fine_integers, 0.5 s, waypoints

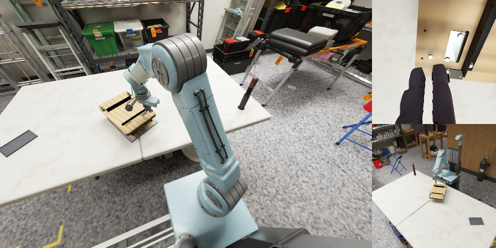R 535 193 136, 0 0 -100, 64 77 0, 10. Base. Camera 11 159 614, 59 -21 -78, -34 -94 0
53534,19320,13628,10653,29536,57,999,0,0,0

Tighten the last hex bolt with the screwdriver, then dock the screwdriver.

52804,13146,16904,8023,30424,-707,4600,-6,16,0
